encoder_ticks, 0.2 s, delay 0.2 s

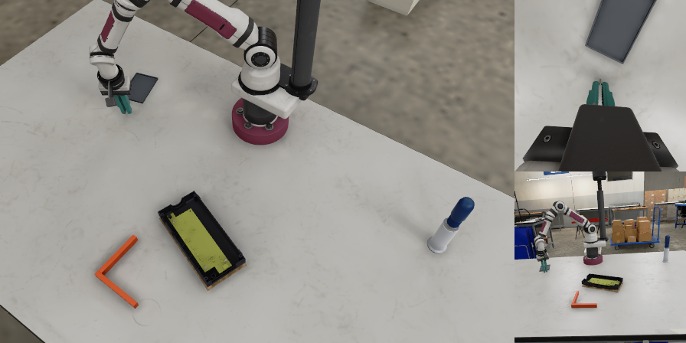R joints 56 44 103 -24 39 91, 201 -355 25, -11 -7 -99, -58 82 1, 6. Camera 766 509 1086, -47 -32 -83, -56 83 0
2685,2549,3222,1772,2490,3078,6

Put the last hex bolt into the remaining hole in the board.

2654,2508,3255,1941,2569,2869,0
